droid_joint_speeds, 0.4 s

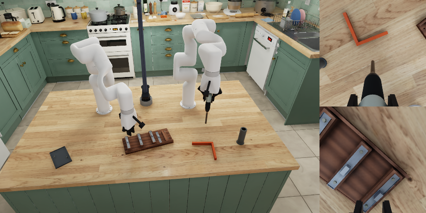R joints -9 9 40 124 -8 49 -19, 469 -94 138, 0 0 -100, 82 -57 0, 22. L joints 9 -18 -12 119 -4 79 -29, 446 367 327, 0 0 -100, -45 -89 0, 34. Camera 1444 44 1028, -80 4 -60, 7 100 -3

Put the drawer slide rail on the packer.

[0.57, 0.36, -0.10, -0.32, -0.24, 0.05, 1.53, 0.75, 0.00, 0.00, 0.00, 0.00, 0.00, 0.00, 0.00, 1.00]
